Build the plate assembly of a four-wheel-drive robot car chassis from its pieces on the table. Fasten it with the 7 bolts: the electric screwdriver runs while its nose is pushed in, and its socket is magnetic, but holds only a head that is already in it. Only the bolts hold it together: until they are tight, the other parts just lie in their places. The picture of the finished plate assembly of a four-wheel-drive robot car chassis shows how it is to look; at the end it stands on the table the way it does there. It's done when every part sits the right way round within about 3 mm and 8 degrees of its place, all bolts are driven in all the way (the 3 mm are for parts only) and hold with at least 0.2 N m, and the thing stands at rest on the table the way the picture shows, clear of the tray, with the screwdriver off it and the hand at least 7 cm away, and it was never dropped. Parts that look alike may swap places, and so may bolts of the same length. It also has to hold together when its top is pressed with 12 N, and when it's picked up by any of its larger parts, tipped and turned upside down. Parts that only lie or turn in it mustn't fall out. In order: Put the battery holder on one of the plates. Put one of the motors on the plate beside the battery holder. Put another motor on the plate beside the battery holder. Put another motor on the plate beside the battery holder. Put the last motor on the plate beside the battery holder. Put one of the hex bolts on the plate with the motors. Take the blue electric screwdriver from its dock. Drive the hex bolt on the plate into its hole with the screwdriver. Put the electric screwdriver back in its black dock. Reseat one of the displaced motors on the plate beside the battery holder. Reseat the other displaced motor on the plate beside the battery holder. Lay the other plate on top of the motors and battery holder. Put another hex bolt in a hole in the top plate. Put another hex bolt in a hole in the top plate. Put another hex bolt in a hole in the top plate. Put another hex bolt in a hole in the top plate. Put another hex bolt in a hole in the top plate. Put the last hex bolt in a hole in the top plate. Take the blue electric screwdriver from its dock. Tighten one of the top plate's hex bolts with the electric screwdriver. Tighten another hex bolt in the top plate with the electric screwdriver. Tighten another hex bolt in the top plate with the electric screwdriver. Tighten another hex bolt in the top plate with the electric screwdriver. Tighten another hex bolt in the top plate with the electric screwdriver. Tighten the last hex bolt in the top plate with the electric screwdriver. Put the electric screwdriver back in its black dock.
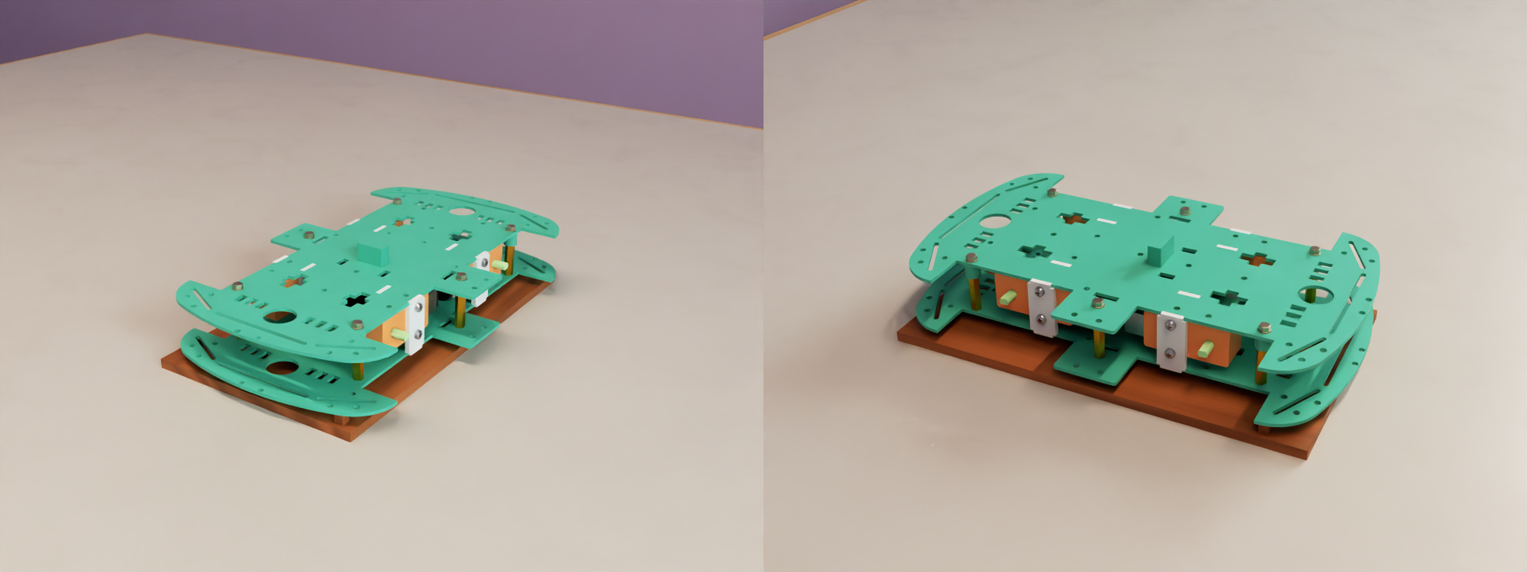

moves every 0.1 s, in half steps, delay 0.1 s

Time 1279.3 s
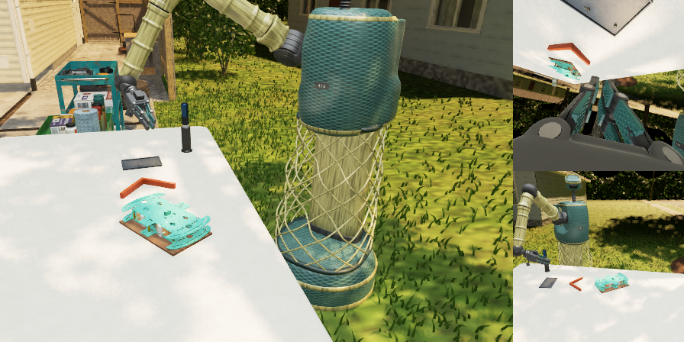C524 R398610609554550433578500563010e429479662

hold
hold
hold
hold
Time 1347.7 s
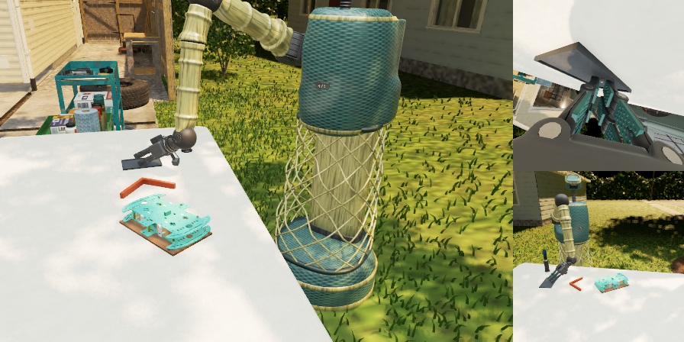C524 R391643597420550533462500408006e455498604

hold
hold
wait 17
R500492500
R499484499
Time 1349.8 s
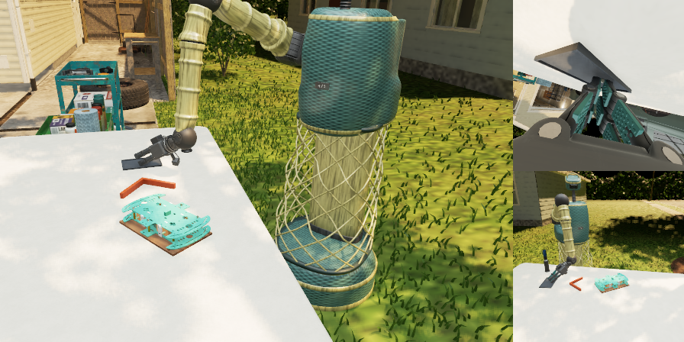C524 R390643597420550533462500408006e455497604

R501468499499502499500
R505456494496502499500
R512448481490504496500
R517450469484508491500
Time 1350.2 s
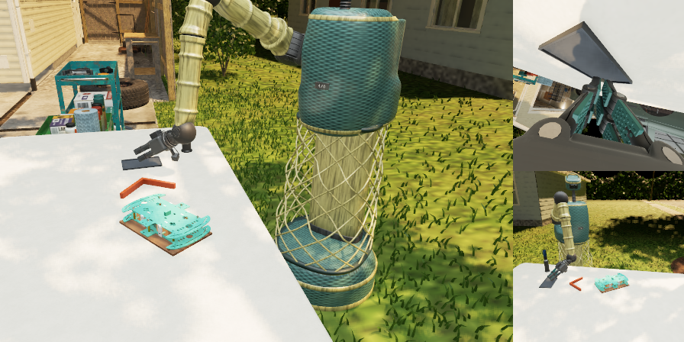C524 R391635596421551533461498408006e456489608

R522458455477512487500
R527466446474514484500
R531472439472516483500
R532476435469518483500
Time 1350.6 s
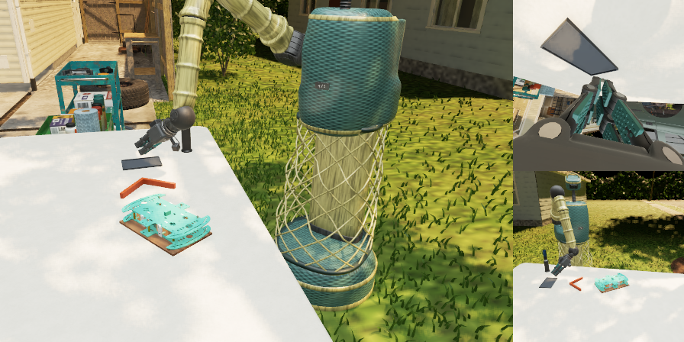C524 R396627586429564530452487413006e454480618

R531478436469518483500
R530482438472518483500
R530484438475518483500
R530486438475520483500e482500519
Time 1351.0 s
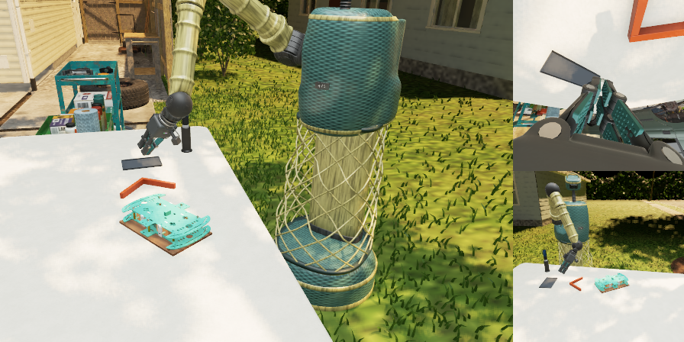C524 R403622572442578524438476425006e450477625

R530490438475522483500
R531492436475524483500
R534496433475524483500
R534496431475524483500
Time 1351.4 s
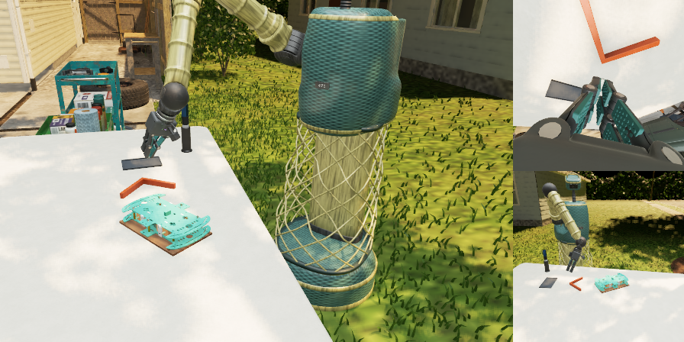C524 R409620558455588518424473441006e446479627

R535496429479526484500
R536496430481526485500
R536498430481526485500
R536500428482528484500
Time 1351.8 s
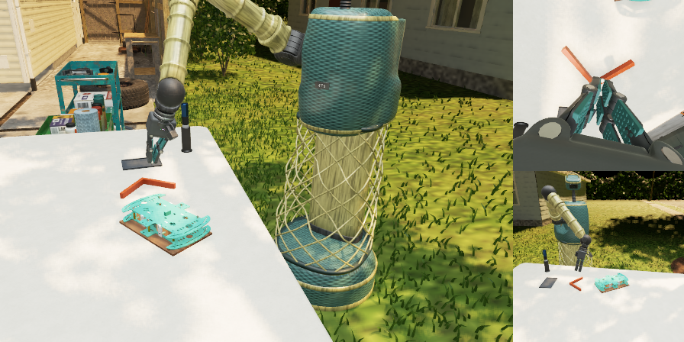C524 R417619543468594511411475461006e444484625

R538504426484530485500e503528473
R538506423484530485500
R540504423485532487500
R539500425487532488500
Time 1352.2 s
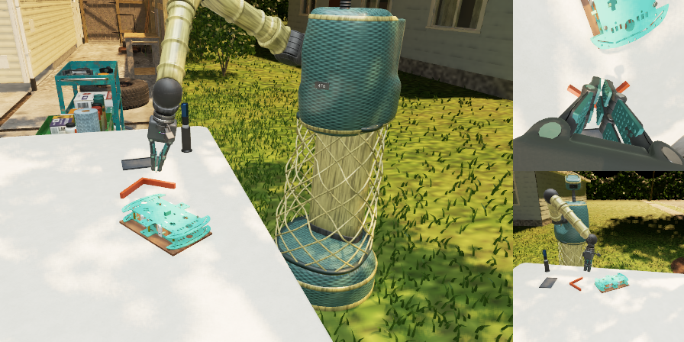C524 R425620527481598505403482485006e445491619

R540504423488532489500
R539508425490532491500
R539508422490534493500e530528449
R542504419490534493500
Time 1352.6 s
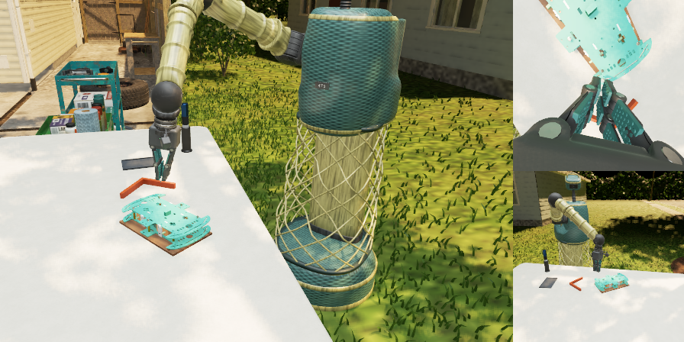C524 R433621511489599501401489510006e449498609

R544504416493534493500
R544510416494534495500
R544512416494536495500
R546510414494536495500e554544441
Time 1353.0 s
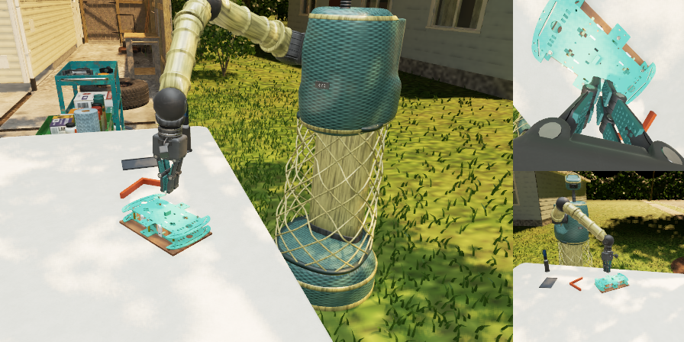C524 R442622492494600499407495536006e458508596

R543514420496534496500
R539520425496532499500
R530524438496526499500
R521524454497520500500
